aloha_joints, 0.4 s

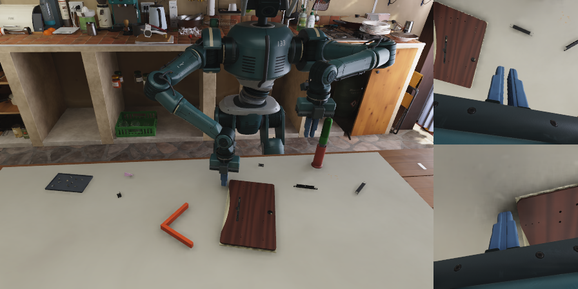R joints 80 41 -117 104 -108 60 -96, 398 -182 779, 0 1 -100, 24 97 1, 0. L joints 104 26 -99 93 -78 87 -121, 473 86 1041, 0 0 -100, 11 99 0, 8. Torso joints 421. Base. Camera 1274 -316 1543, -83 10 -55, 10 99 2
[1.809, 0.461, -1.720, 1.622, -1.361, 1.522, -2.117, 0.07, 1.392, 0.712, -2.045, 1.814, -1.881, 1.039, -1.680, 0.00, 0.421, 0.000, 0.000, 0.000]

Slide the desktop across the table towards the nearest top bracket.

[1.653, 0.396, -1.793, 1.634, -1.508, 1.374, -2.090, 0.00, 1.386, 0.710, -2.045, 1.807, -1.883, 1.035, -1.682, 0.00, 0.421, 0.000, 0.000, 0.000]
